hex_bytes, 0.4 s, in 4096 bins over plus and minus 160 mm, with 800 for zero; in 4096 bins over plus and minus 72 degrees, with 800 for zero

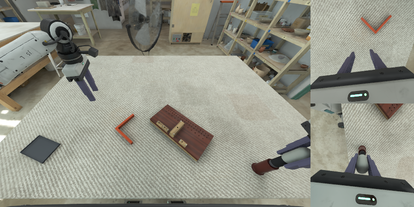R 456 412 112, 0 100 0, 18 0 98, 34. L -297 361 391, 1 100 1, 17 0 -99, 60. Base. Head 0 48. Camera 560, 0 74 67, 100 0 0

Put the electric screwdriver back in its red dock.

8008017F58008008008B5800800800800800800886800800800800800
